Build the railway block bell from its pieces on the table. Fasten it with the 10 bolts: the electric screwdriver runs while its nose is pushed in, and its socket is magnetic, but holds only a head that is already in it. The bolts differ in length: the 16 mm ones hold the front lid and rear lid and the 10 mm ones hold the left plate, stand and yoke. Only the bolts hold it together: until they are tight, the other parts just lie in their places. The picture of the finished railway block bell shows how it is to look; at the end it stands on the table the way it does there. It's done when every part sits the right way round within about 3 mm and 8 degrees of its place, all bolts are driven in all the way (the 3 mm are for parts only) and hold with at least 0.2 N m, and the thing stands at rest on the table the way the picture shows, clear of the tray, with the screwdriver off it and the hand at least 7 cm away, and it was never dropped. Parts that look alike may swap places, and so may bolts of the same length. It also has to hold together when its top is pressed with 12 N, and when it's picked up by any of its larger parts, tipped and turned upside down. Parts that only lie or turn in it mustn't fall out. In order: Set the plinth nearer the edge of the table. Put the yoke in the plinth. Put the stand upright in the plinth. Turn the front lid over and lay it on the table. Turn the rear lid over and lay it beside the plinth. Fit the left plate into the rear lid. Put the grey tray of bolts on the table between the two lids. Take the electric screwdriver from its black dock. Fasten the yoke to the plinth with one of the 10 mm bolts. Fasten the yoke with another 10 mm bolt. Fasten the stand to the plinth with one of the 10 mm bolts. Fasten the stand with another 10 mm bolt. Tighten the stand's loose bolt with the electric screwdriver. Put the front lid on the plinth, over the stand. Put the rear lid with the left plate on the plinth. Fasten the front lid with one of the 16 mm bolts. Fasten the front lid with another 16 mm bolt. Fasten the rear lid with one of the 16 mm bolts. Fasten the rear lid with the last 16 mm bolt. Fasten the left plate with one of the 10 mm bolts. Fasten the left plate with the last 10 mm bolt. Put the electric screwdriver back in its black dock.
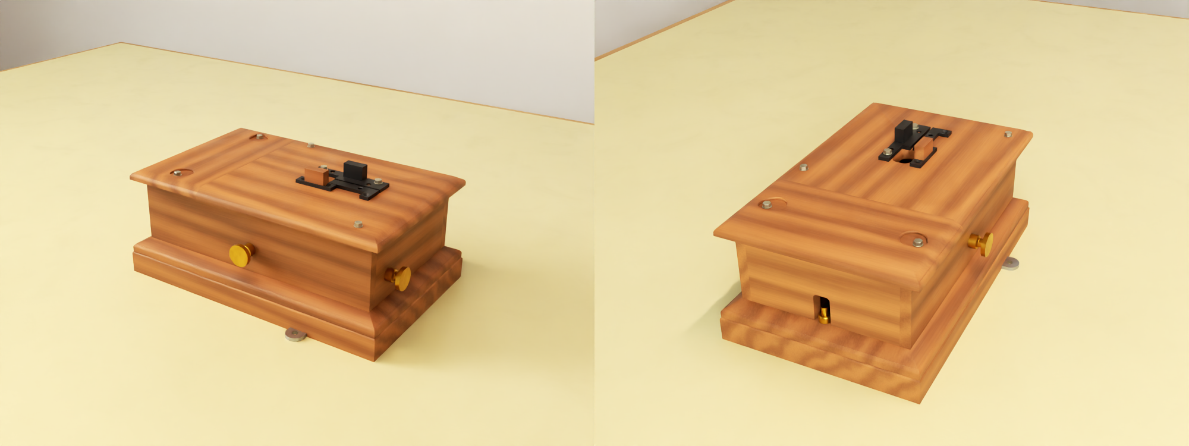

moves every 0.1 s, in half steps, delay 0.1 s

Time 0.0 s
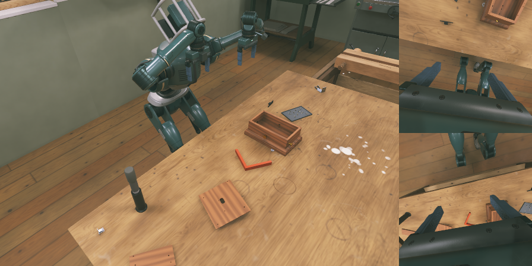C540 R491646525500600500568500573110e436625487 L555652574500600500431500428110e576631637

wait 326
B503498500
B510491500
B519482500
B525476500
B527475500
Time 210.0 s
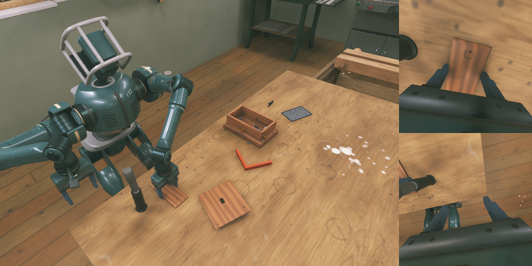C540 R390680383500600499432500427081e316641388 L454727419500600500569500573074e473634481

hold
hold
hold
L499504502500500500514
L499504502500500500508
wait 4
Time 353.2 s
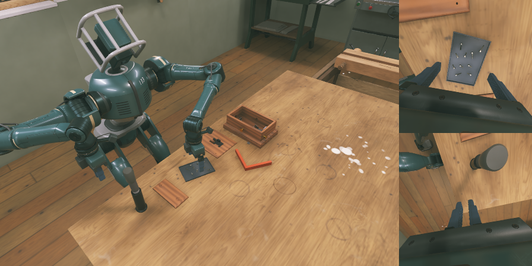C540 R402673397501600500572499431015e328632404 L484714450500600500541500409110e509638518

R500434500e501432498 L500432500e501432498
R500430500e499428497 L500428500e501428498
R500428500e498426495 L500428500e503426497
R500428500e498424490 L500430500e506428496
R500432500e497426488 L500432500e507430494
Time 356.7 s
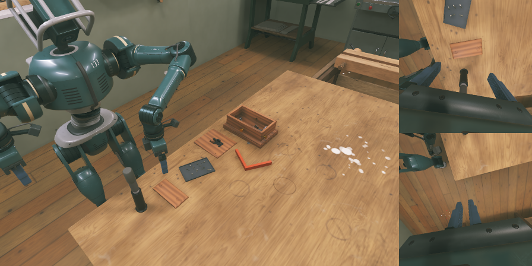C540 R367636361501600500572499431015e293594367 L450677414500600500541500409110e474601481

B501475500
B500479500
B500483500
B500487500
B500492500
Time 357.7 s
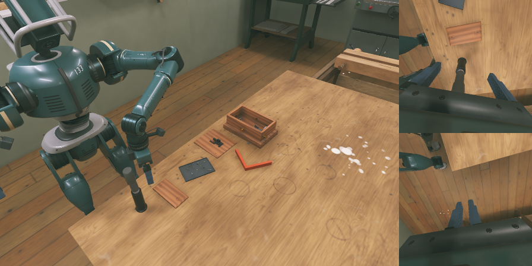C540 R359636352501600500572499431015e285594359 L441677405500600500541500409110e466601472

hold
hold
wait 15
L498498499500500500493
L492490499500502500500
L485480495501504498483
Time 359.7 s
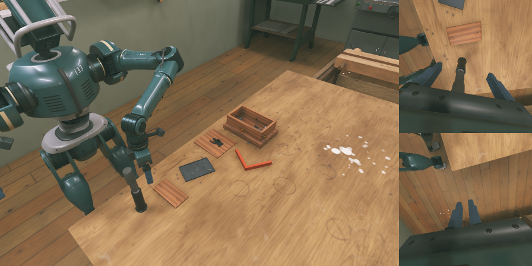C540 R358636352501600500572499431015e285594359 L441677404500600500541500409103e466601472

L474470490502506496500
L466460489502508496479
L464456488502510496500
L464456488502510496482
L463460490503508499500
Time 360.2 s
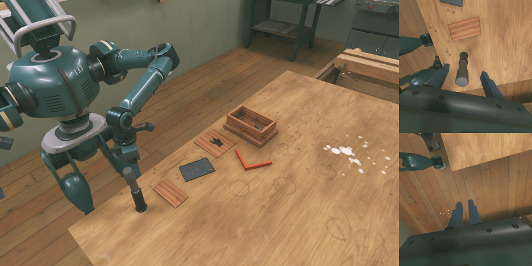C540 R358636352501600500572499431015e285594359 L433667402503600501534500406068e463597469

L467464490501508498488
L475484493502506496500
L481502494501506498500
L491516496
L496518498
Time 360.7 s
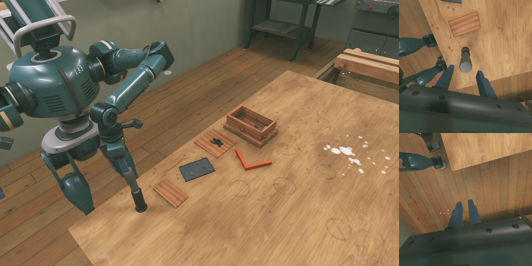C540 R358636352501600500572499431015e285594359 L426663400505600502528501404052e458594463

L500512500
L500504500500500500503
hold
L500500500500500500497
hold
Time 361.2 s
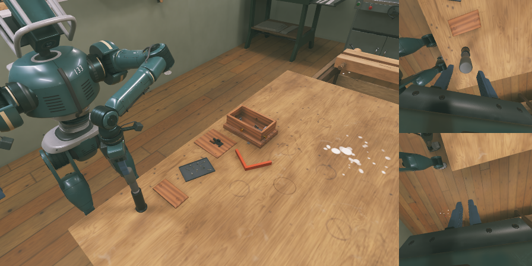C540 R358636352501600500572499431015e285594359 L426665400505600502528501404055e459595463

hold
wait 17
L500506500
L500514500
L500528500
L503540499
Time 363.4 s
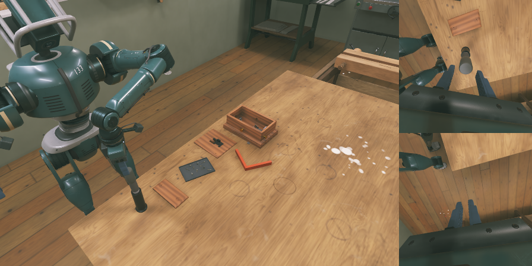C540 R358636352501600500572499431015e285594359 L426667400504600502528501404050e459596463

L504548500
L504552502
L502554501
L502554501e498522490
L502550501
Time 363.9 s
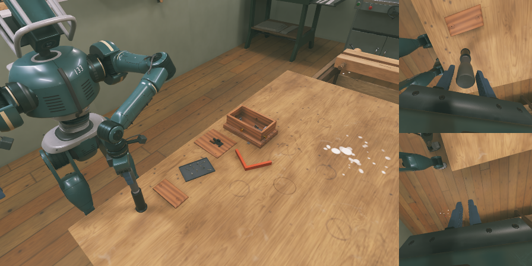C540 R358636352501600500572499431015e285594359 L427681400504600503528501404050e459603461

L504546502
L502536501
L502524501
L500512500
hold
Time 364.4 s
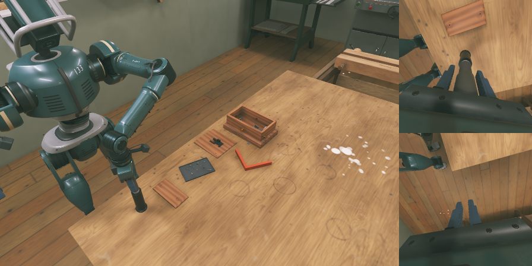C540 R358636352501600500572499431015e285594359 L427689400504600502528501404050e459607460

hold
L502500501500500500460
L502500501500500500460
L500500500500500500460
L500498500500500500463
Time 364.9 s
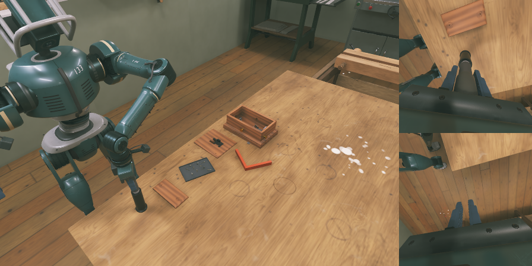C540 R358636352501600500572499431015e285594359 L428690400504600502528501404035e459607460

hold
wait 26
L498492499
L498482499
L500466500
L500446500
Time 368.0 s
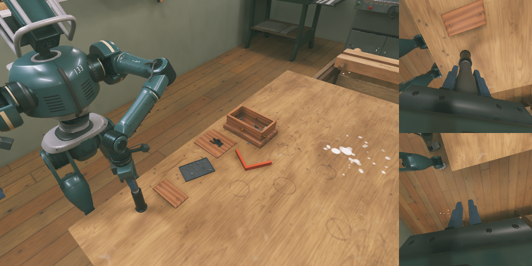C540 R358636352501600500572499431015e285594359 L427688400505600502528501404035e459606460

L500434500
L498432499
L500434500
L500432500
L499432502
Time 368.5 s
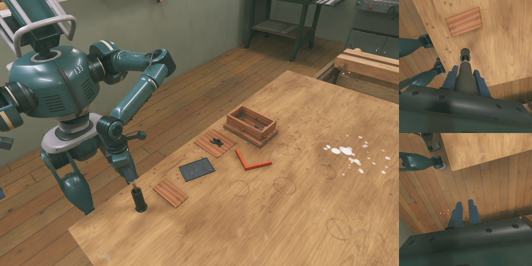C540 R358636352501600500572499431015e285594359 L427672400505600502528501404035e459598463

L500432500
L503434503e495464511
L505436509
L512448523
L523462541
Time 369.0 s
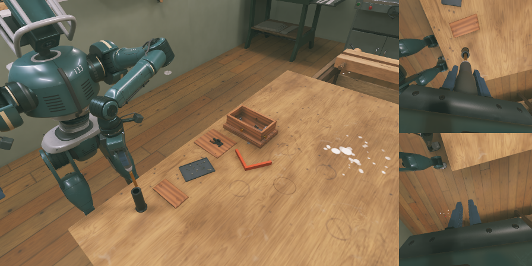C540 R358636352501600500572499431015e285594359 L428655401504600502528501404035e459590466

L531476558
L538482567
L535486564
L528486554
L519488540
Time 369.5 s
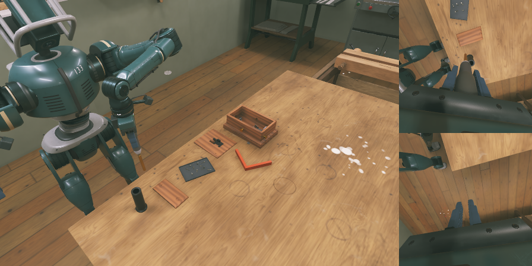C540 R358636352501600500572499431015e285594359 L436649415504600502528501404035e466587481

L513492525e505492528
L507494514
hold
hold
L500500500
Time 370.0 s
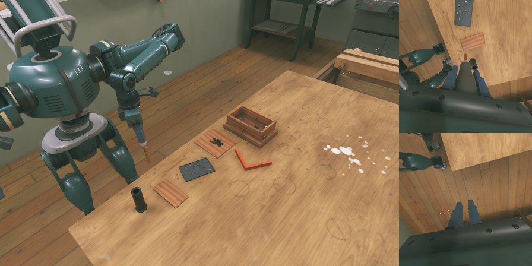C540 R358636352501600500572499431015e285594359 L439647421504600502528501404035e468586488

hold
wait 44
B500501500
B500504500
B500507500
B500509500
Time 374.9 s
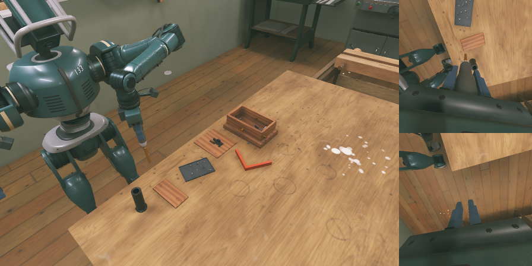C540 R359636352501600500572499431015e285594360 L439647422505600502528501404035e468586489

B500512500
B500514500
B500517500
B499519500
B499522500
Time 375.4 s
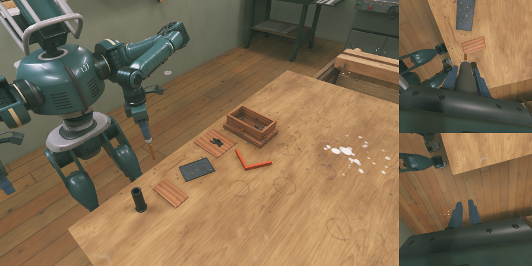C540 R363636357501600500572499431015e290594364 L444647427505600502528501404035e473586493

B500524500
B500526500
B500528500
B500530500
B500533500
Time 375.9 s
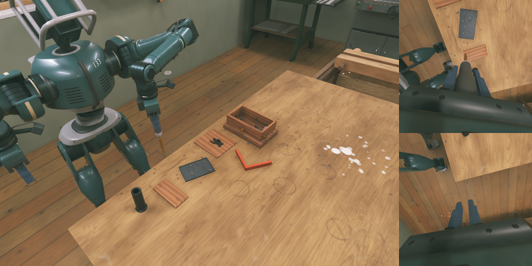C540 R372636366501600500572499431015e299594374 L453647436504600502528501404035e482586503

B499534500
B499535500
B499536500
B500538499
B500539499
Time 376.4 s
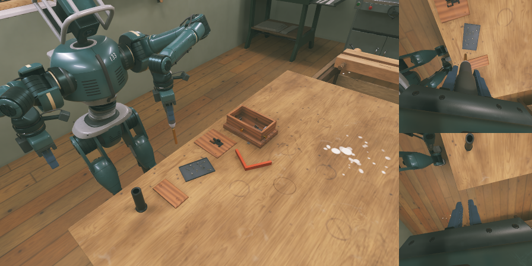C540 R385636379501600500572499431015e311594387 L465647449505600502528501404035e494586516

B500539500
B499540500
B499541500
B499541500
B500541500
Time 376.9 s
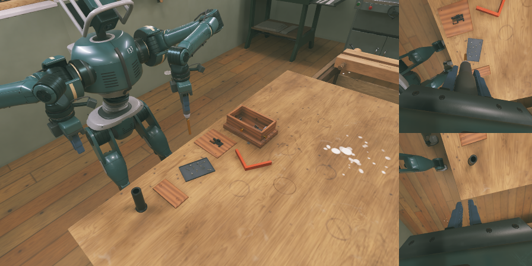C540 R399636395501600500572499431015e325594402 L479647464505600502528501404035e508586531

B500541500
B500541500
B499541500
B499541500
B499539500
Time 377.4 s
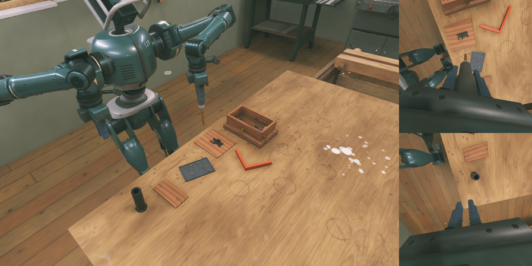C540 R414636410501600500572499431015e340594418 L494647480504600502528501404035e523586547

B500538500
B500537500
B500536500
B499535500
B499533500
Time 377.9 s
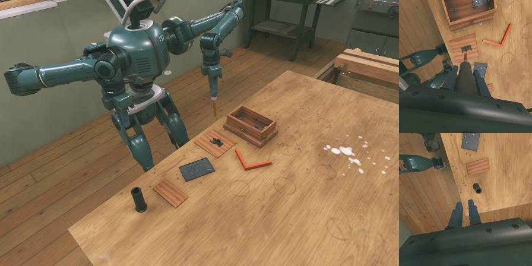C540 R428636425501600500572499431015e354594433 L508647495504600502528501404035e537586561

B500531500
B500530499
B500528499
B499526500
B500523501
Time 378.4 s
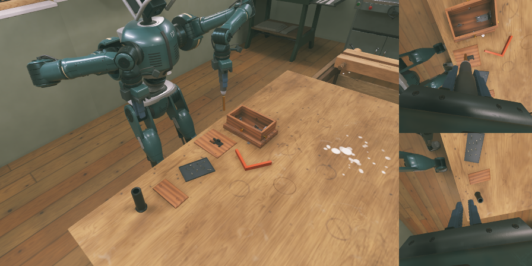C540 R440636438501600500572499431015e367594447 L521647507504600502528501404035e551586575

B500521500
B500518500
B499516500
B500513500
B500511500
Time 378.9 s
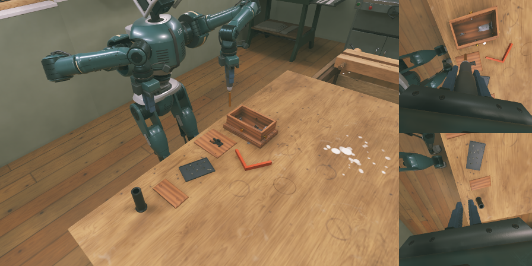C540 R447636445501600500572499431015e373594452 L527647514504600502528501404035e556586581

B500508500
B500506500
hold
hold
hold
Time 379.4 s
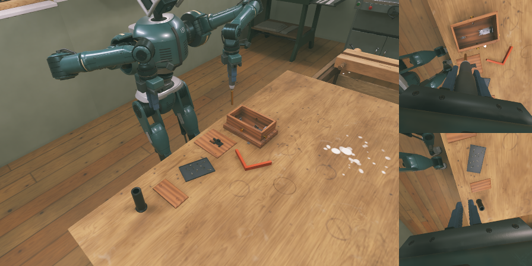C540 R449636448501600500572499431015e376594455 L530647517504600502528501404035e559586584

hold
hold
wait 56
R500502500
R504508500500498500500
R509520500500494500500
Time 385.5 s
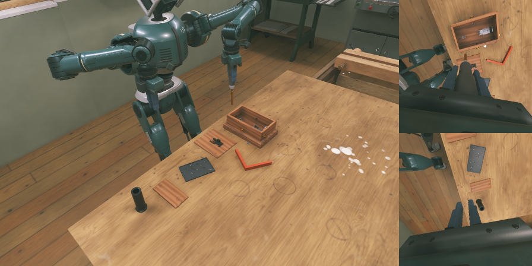C540 R449636447501600500572499431015e376594455 L530647517505600502528501404035e559586584

R518538499500490500500
R527556499500486500500
R535574496500482500500
R539588496500478500500
R540594494500476500500e543504482
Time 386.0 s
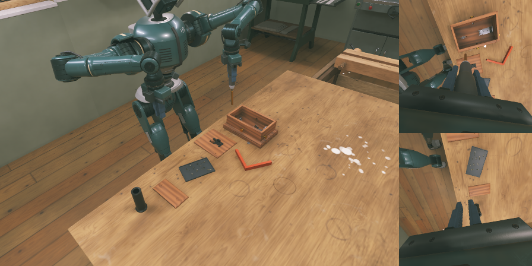C540 R455648447500600500579500438015e380595453 L530647517505600502528501404035e559586584

R540594494501476498500
R542594495501476498500
R542594495500476500504e554534478
R542594495498476499500
R541594497499476497500
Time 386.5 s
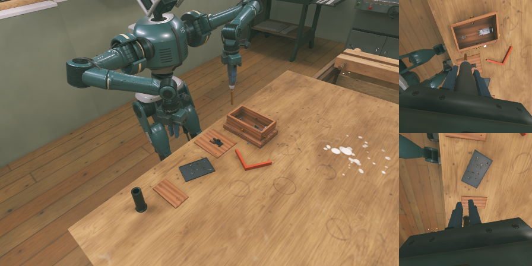C540 R466673446500600501590501457015e394599447 L530647517505600502528501404035e559586584

R541592497501476498500
R544594496500476500504
R544594496498476499504e569536494
R541592497498478499497
R537584495498480499500
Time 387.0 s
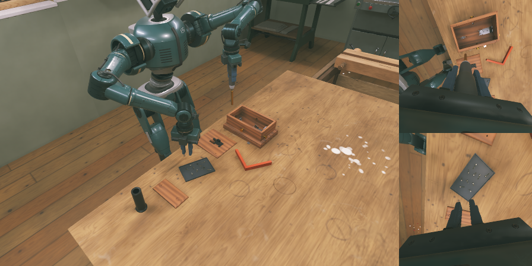C540 R478701445500600501598500480017e414611444 L530647517505600502528501404035e559586584

R533578495501482498500
R523566497501488498500
R514552498500494500500
R507534499
R503520499
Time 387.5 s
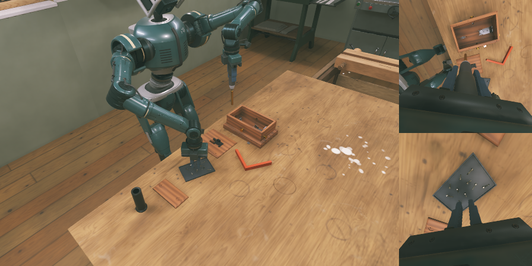C540 R484717444499600501600501491016e423620445 L530647517505600502528501404035e559586584

R498510499
hold
hold
hold
hold
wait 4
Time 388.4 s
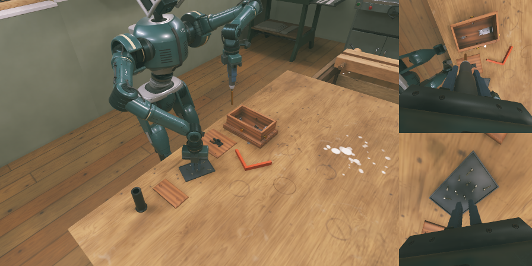C540 R485720444500600501600501491016e424622446 L530647517505600502528501404035e559586584

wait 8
R500502500500500500496
R500510500
R500520500500498500496
R500528500
R500528500
R500520500
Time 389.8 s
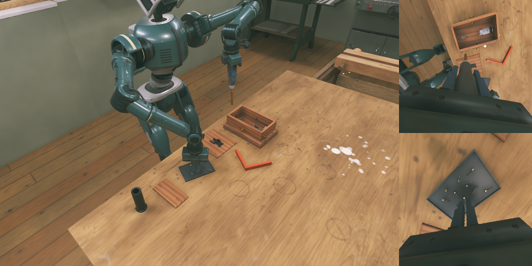C540 R485724444499600501600501492006e425624446 L530647517505600502528501404035e559586584

R499510502
hold
hold
R500502500500502500494
hold
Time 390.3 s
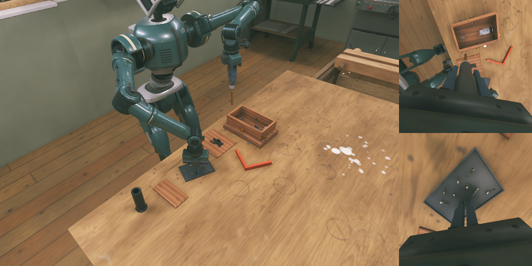C540 R485726444500600501600501492006e426626446 L530647517505600502528501404035e559586584

R500502500500500500500
hold
R497502501
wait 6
R498500499
R500490500e500488500 L497498497
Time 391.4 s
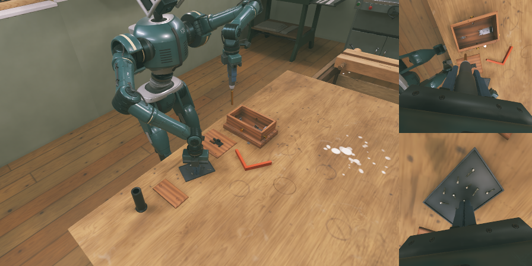C540 R485726444500600501600500492002e425626446 L530647517505600502528501404035e559586584

R501478503501500498500 L494498495
R507460510504504495500 L489500491
R510454522512508492500 L484502486499500502500
R521456540523512484500 L479500479
R530468560534518478500 L474500475499500502500
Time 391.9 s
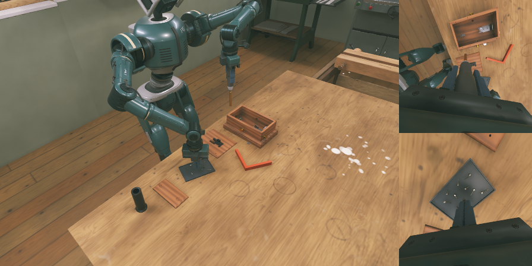C540 R487717449507599509599495486002e421621445 L527648514504600502528501404035e558586580

R539474575541524472500 L468500468498500504500
R542474583545526468500 L466500465
R543472585548528467500 L467502467498500504500
R543470585550528468500e463536505 L468502470
R543468585553524469500 L472502474499500502500
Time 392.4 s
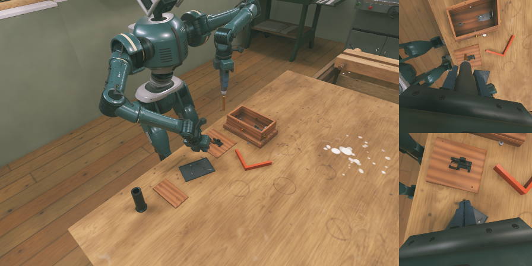C540 R496711468534585539590481461002e413627445 L519648506501600501528501404035e555586572

R543466585556520473500 L476502476499500502500
R542466583557518475500 L480506480
R543466581556516477500 L485510484499500502500
R537470574553514480500 L491512491
R530472564546512481500 L497512497
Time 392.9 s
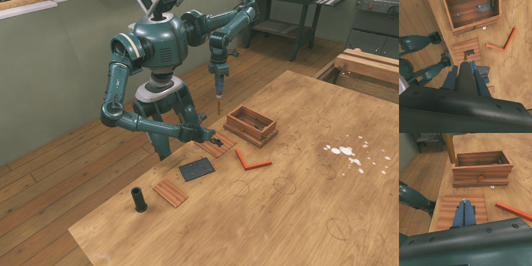C540 R507702490559548565578488438002e407642449 L513650501500600501528501404035e551587565

R523476550538510484500 L500508500
R517482536530508487500 L499504502
R511488525521506492500
R508492517513504495500 L500500500
hold
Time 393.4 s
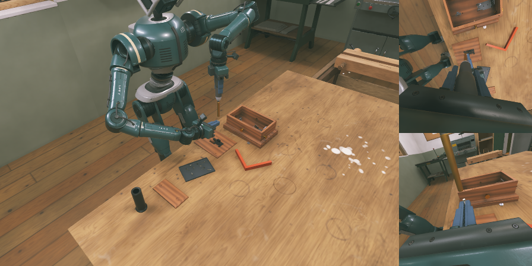C540 R512697500568522570572499431002e406656456 L513652501500600501528501404035e551588565

hold
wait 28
L500500500
L499508497
L499514497
L499518497
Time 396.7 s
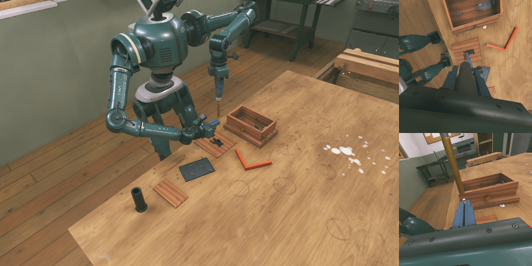C540 R513697501568520570572499430002e406657457 L513654500500600501528501404035e551589564

L498516499
L497512501
L500508500
L500508500
L500510500
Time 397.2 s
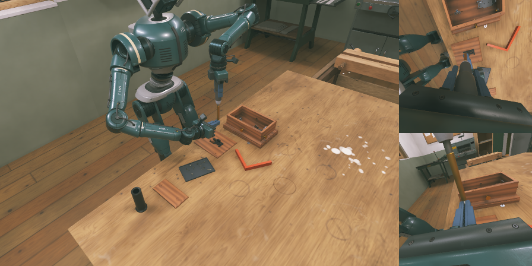C540 R513697501568521570572499430002e406657457 L513657500499600501528501404035e552591563

L500510500
L500510500
hold
hold
hold
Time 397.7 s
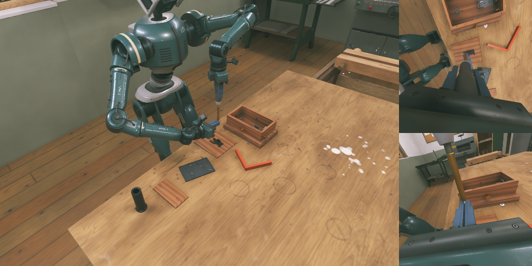C540 R513698501568521570572499430002e406657456 L513658500500600501528501404035e552591563

hold
L499500502
L499498502
L500496500
L500498500
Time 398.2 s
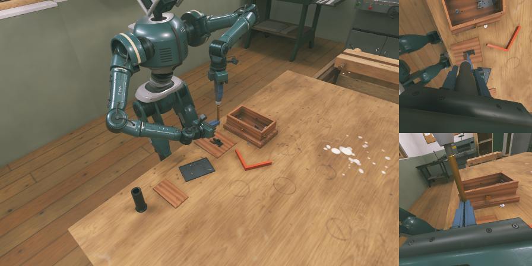C540 R513697501568521570572499430002e406657456 L513658500500600501528501404035e552591563

L500498500
hold
hold
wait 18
R500500500500500500514
R500500500500500500508 L500494500
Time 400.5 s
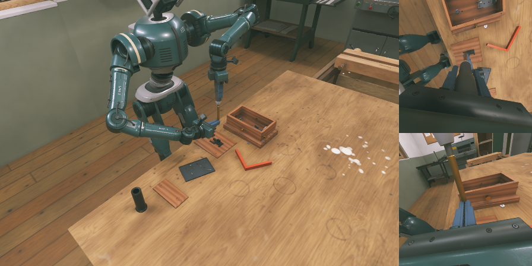C540 R513697501568520570572499430002e406657457 L513658500500600501528501404035e552591563

L500492500
L500492500
hold
hold
R496498498 L503496503
